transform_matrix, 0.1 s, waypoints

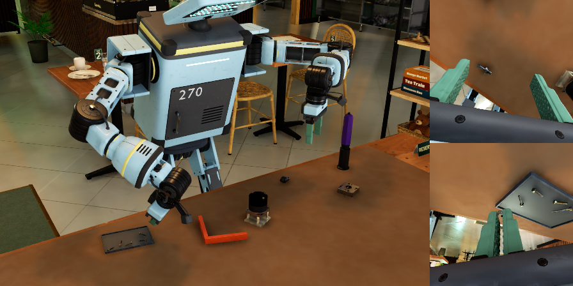R 390 -339 61, -55 -9 -83, 49 -84 -23, 6. L 429 247 224, 0 0 -100, 50 -87 0, 80. Camera 1559 -826 870, -78 47 -40, 52 86 -1
right matrix: 0.677 0.487 -0.552 0.390 0.530 -0.843 -0.093 -0.339 -0.511 -0.230 -0.829 0.061; gripper: 0.006
left matrix: 0.867 0.498 0.002 0.429 0.498 -0.867 0.001 0.247 0.002 0.000 -1.000 0.224; gripper: 0.080

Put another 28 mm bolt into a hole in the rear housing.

right matrix: 0.605 0.670 -0.431 0.414 0.782 -0.602 0.162 -0.253 -0.151 -0.435 -0.888 0.085; gripper: 0.005
left matrix: 0.866 0.500 0.003 0.429 0.500 -0.866 -0.006 0.247 -0.001 0.007 -1.000 0.223
